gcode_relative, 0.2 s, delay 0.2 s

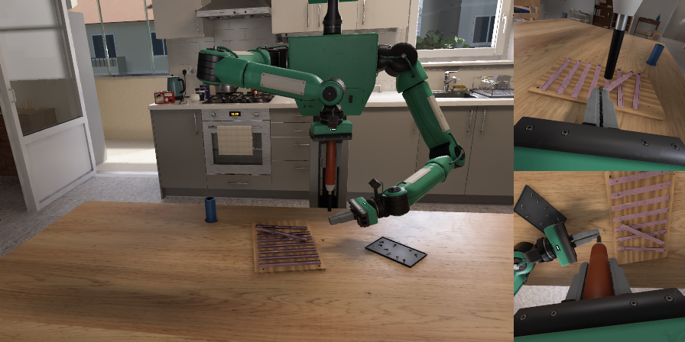R 532 -7 266, -2 0 -100, 20 -98 -1, 29. L 534 6 79, 29 -94 -21, -96 -29 0, 2. Base. Camera 1617 -31 606, -93 -17 -32, -17 99 -4

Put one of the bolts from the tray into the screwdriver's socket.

T1 G91 G1 X3.1 Y1.4 Z-5.8 A0.0 B0.0 C0.0 S0.0
T2 G91 G1 X0.0 Y0.0 Z0.0 A0.0 B0.0 C0.0 S0.0
